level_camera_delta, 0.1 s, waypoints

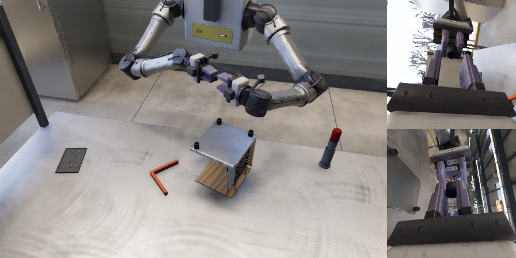R 66 580 1007, 63 1 -78, 0 -100 -1, 19. L 102 579 963, -62 0 79, 0 100 0, 34. Base. Camera 960, 0 64 77, 100 1 0

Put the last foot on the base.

R500501500501500500481 L492501509 B501500500
